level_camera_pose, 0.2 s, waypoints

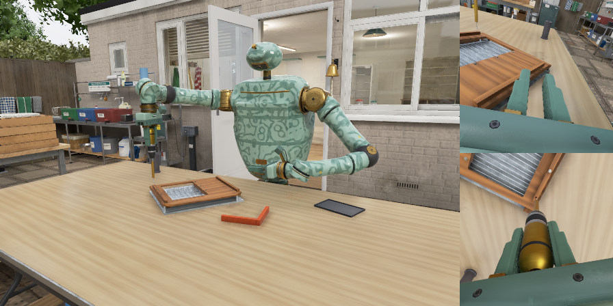R -324 194 1277, 0 100 0, -42 0 -91, 30. L 87 307 1255, -82 8 57, 57 0 82, 18. Base. Camera 1182, 0 19 98, 100 2 0
R419549569500600500458500409030 L522577564418508557557500582018 B500500500

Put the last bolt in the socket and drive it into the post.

R419549569500600500459500409018 L522577564418509557558502582018
